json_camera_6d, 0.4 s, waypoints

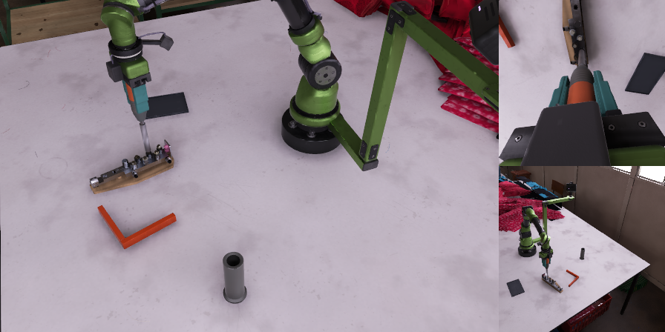R -256 -147 1090, 1 72 69, -58 -56 59, 35. Camera 858, -1 -71 -70
{"arm": {"position": [-0.256, -0.147, 1.090], "rotation": [-0.812, 0.411, -0.414, -0.583, -0.559, 0.590], "gripper": 0.035}}

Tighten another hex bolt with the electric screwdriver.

{"arm": {"position": [-0.256, -0.144, 1.093], "rotation": [-0.812, 0.402, -0.422, -0.583, -0.552, 0.595], "gripper": 0.000}}
